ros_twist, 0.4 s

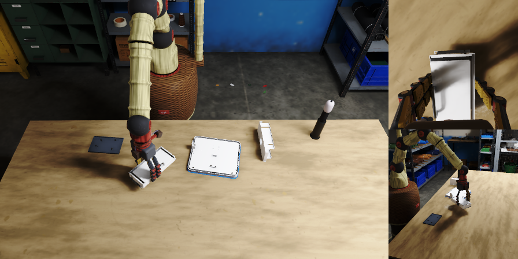R 658 -29 829, 1 -1 -100, -65 -76 1, 88. Base. Camera 1373 171 1893, -66 0 -75, 0 100 0

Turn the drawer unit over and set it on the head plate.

twist: {linear: {x: -0.075, y: 0.215, z: 0.012}, angular: {x: 0.01, y: 0.00, z: -0.88}}
gripper: {position: 0.079}
cmd_vel: {linear: {x: 0.000, y: 0.000}, angular: {z: 0.000}}
